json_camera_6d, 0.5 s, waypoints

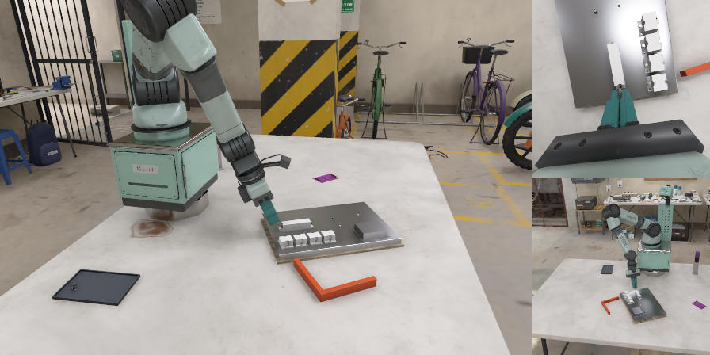R 17 103 948, 39 82 41, 20 36 -91, 6. Camera 1271, -2 -93 -37
{"arm": {"position": [0.017, 0.103, 0.948], "rotation": [0.898, -0.439, 0.019, 0.197, 0.364, -0.910], "gripper": 0.006}}

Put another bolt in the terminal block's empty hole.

{"arm": {"position": [0.021, 0.113, 0.955], "rotation": [0.892, -0.451, 0.019, 0.205, 0.368, -0.907], "gripper": 0.005}}
